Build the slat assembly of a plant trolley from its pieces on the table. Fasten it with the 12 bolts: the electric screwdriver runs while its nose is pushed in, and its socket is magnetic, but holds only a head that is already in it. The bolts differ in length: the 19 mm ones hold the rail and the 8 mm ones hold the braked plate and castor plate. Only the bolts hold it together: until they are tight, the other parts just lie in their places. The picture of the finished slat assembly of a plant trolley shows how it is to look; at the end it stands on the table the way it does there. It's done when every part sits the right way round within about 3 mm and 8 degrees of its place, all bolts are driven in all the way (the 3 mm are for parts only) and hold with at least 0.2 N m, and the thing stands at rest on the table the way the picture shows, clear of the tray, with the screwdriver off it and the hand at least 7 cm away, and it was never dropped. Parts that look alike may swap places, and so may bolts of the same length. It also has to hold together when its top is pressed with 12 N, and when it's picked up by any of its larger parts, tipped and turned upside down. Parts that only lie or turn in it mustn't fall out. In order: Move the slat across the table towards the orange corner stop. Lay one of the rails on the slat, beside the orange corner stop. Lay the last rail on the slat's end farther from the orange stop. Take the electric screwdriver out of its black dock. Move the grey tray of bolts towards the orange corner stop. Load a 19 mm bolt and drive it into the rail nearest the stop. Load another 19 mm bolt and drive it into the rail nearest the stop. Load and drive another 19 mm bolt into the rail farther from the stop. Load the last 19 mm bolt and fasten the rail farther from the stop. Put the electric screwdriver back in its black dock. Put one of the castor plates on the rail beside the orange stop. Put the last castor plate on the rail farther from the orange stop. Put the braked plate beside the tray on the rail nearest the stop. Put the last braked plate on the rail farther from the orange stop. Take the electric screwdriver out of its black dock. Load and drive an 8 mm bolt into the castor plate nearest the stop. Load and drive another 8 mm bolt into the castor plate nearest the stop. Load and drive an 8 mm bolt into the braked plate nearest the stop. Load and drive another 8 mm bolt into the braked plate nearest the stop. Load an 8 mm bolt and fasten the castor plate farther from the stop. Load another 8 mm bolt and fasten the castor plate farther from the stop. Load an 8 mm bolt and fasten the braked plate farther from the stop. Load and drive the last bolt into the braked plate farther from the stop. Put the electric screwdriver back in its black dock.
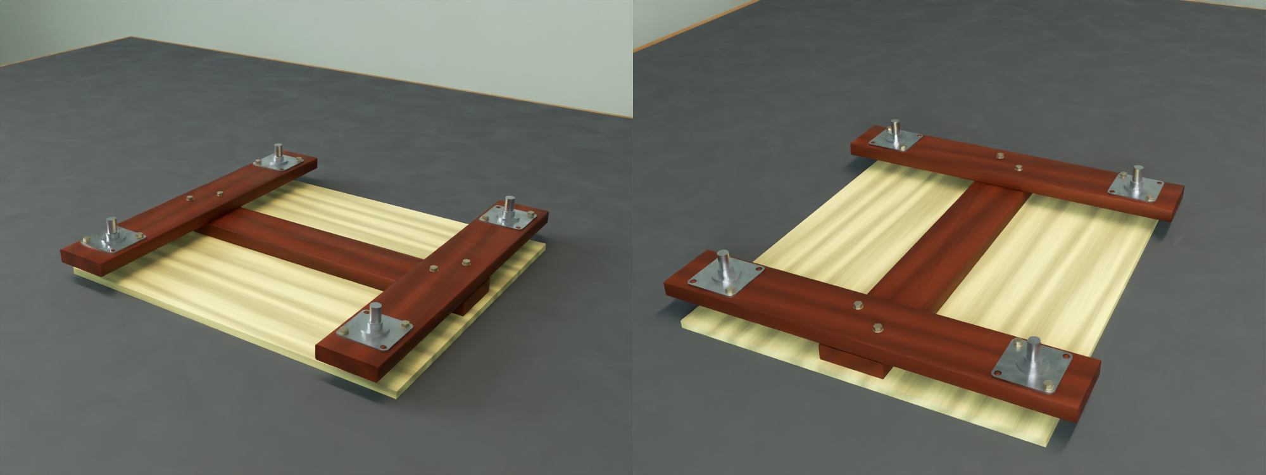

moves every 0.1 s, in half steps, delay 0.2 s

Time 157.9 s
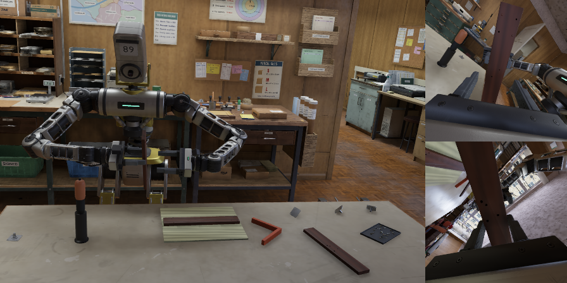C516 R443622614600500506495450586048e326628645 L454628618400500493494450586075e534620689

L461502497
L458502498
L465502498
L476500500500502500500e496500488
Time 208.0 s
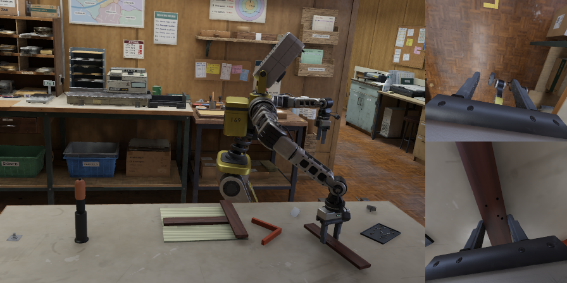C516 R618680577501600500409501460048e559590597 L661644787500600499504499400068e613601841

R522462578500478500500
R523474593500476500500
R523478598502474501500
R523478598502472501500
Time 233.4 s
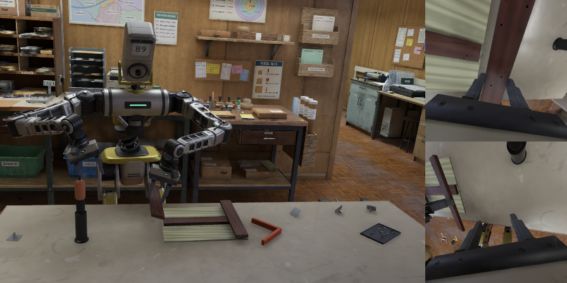C516 R395642601526596509409527469061e318603630 L454666608475597494405474481047e514607667

R482504488495498518500 L506512495505502482500
R491502496497500508500
hold
R500500500500500500500 L500500500
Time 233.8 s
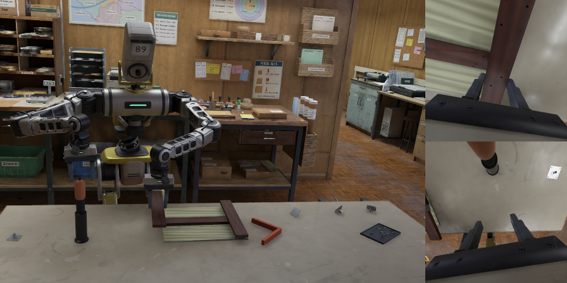C516 R387644596501600501406501467061e322602627 L457672606499600500401499483047e504605660

hold
hold
hold
hold
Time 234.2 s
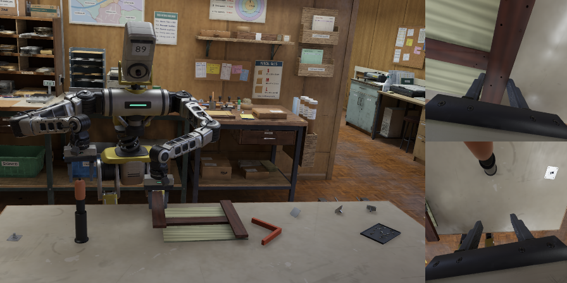C516 R387644596500600500406500467061e323602627 L457672606500600500401500483047e503605660

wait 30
L503500499
L512504496
L525508495
L539514493
L546520490
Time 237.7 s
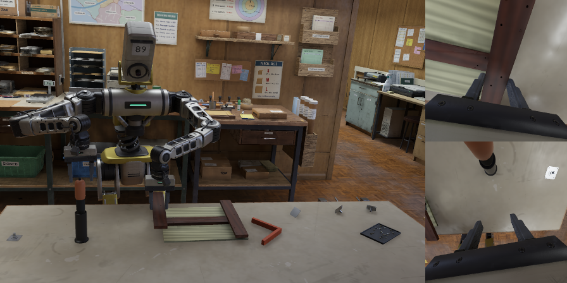C516 R387644596500600500406500467061e322602627 L459672605500600500401500483047e504605660

L544524489
L531524490
L519522494
L507518497
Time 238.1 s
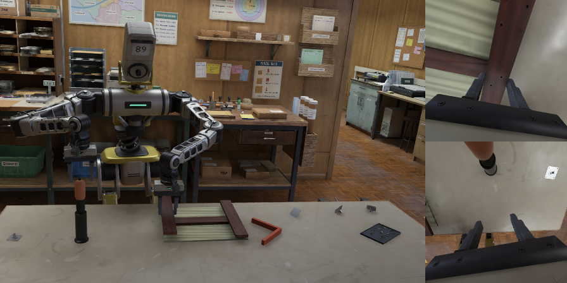C516 R387644596500600500406500467061e322602627 L468677603500600500401500483047e507607662

L502512501
L500508500
L500506500
L501504498
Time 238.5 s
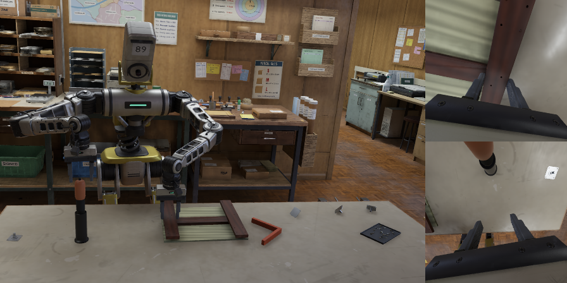C516 R387644596500600500406500467061e322602627 L469680603500600500401500483047e506608662

hold
hold
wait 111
L499500502500500500520
hold
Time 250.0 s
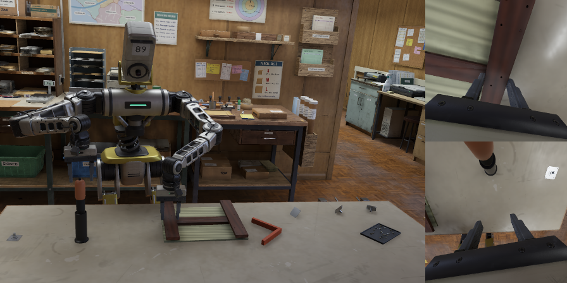C516 R387644596500600500406500467061e322602627 L469681603500600500401500483047e506609662

hold
hold
R502498497 L500496500
R504494491 L500488500
R507484478 L500478500
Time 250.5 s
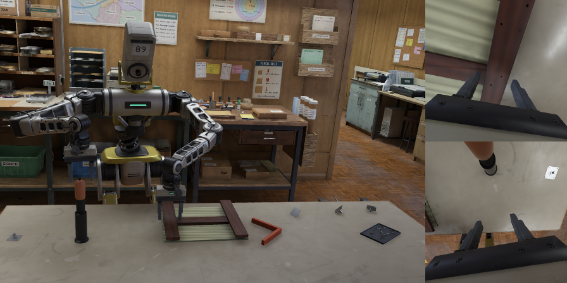C516 R387644596500600500406500467061e323602627 L469681603500600500401500483067e506609662

R512474465 L500468500
R518464452500500500504 L500466500
R522454440e545476470 L500472500
R523448431e550460469 L500484500
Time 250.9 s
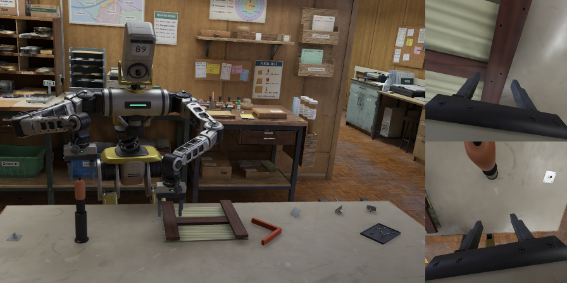C516 R388641592500600500406501467061e326601625 L469677603500600500401500483067e507607662

R524446429e552448470 L500492500
R522450433
R519458440
R516470455
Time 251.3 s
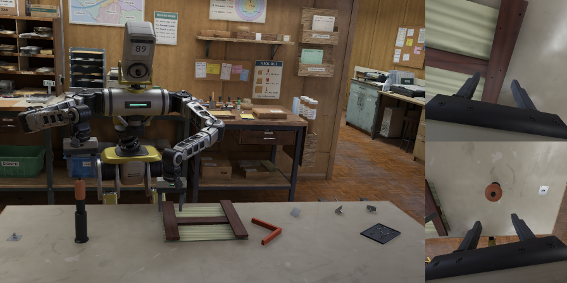C516 R393630578501600501406501467065e336594618 L469672603500600500401500483067e508605662

R512484472
R506492485
hold
hold
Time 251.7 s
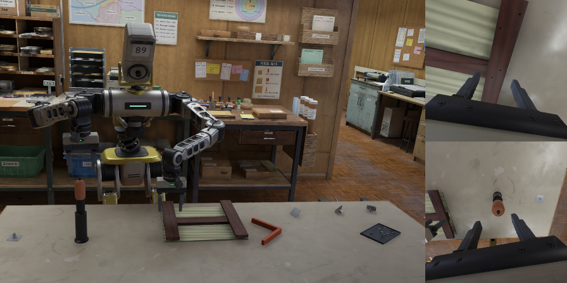C516 R396623568501600501406501467065e346589615 L469672603500600500401500483067e508605662

R500500500
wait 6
R498502499
R497508498
R493518495500500500503
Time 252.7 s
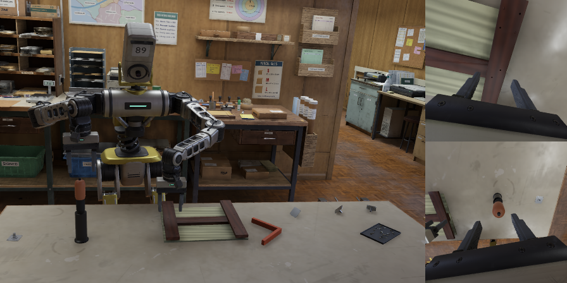C516 R397623567500600500406500467065e346589615 L469672603500600500401500483067e508605662

R495532494
R496544495499500502493
R494554498
R496558499500500500490e488520504
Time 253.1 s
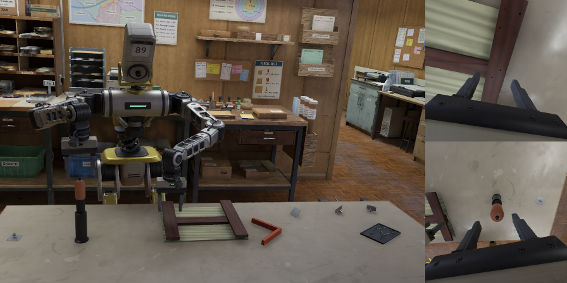C516 R396628566500600500406500467068e346590615 L469672603500600500401500483067e508605662

R497560501 Le498494499
R500554500500500500497e495522504
R503548499
R503544499500500500497 L500504500
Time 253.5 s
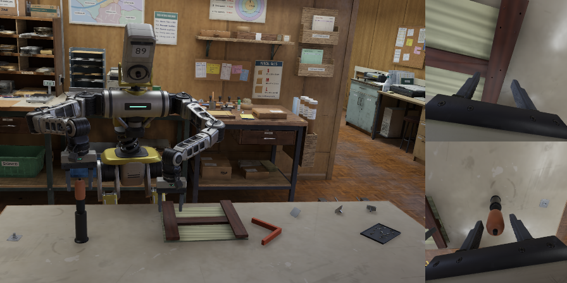C516 R395640566500600500406500467055e344594615 L469672603500600500401500483067e508605662

R502528497
R498518499
R499510497
hold
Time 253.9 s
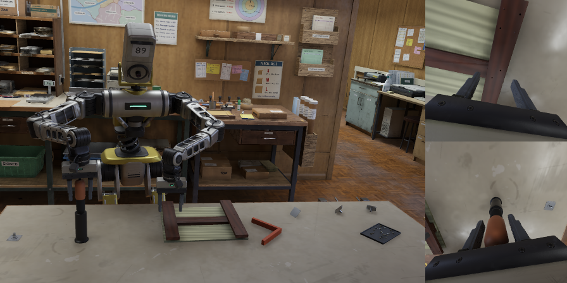C516 R395648566500600500406500467052e344599616 L469672603500600500401500483067e508605662

hold
R502500501500500500473
hold
hold
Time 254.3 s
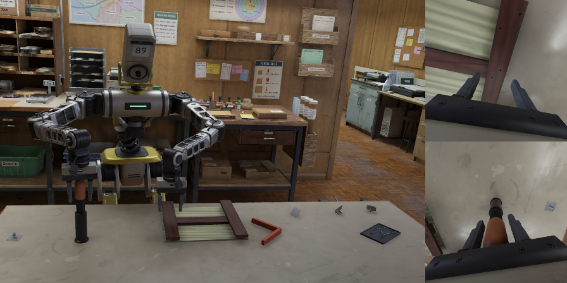C516 R395649565500600500406500467052e344600616 L469672603500600500401500483067e508605662

hold
R500500500500500500490
R500500500500500500490
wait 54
L500500500500500500505
R500498500 L503498502500506500500
R499496502 L507494507500518500500
R497484501 L518488517500538500500
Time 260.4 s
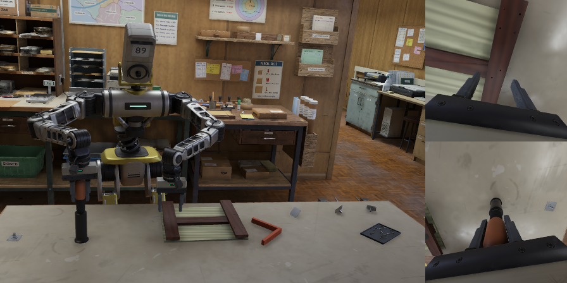C516 R395649565500600500406500467035e344600616 L469672603500600500401500483072e508605662

R497468501 L530482527500558500506
R500450500 L538476536500578500500
R503434502 L544472542500590500505
R504422505 L546470543500596500500
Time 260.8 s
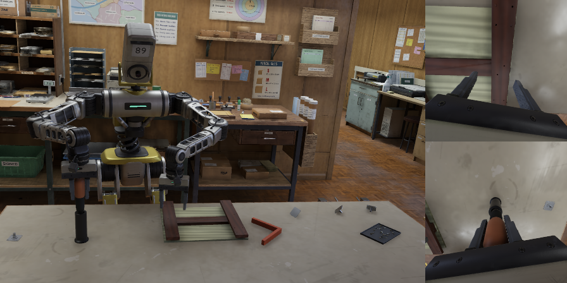C516 R395646565500600500406500467035e344598616 L473670606500600500400500510078e513603665

R502418504 L545468540500598500505
R501420506e504460498 L542470541500598500500
R501424513 L542468541500598500506
R495432528e484456506 L544468542501598498500
